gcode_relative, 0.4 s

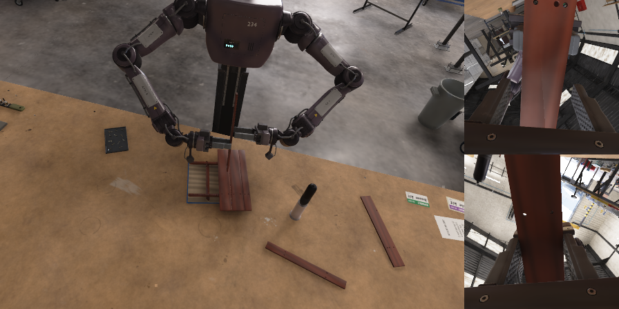R 480 -9 189, 0 100 0, -87 0 -49, 47. L 455 21 233, 1 -100 0, 87 1 50, 68. Base. Camera 1233 -70 1038, -63 7 -77, -4 99 12

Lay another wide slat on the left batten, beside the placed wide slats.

T1 G91 G1 X-0.1 Y0.4 Z0.1 A0.0 B0.0 C0.0 S39.9
T2 G91 G1 X-0.2 Y26.4 Z-0.3
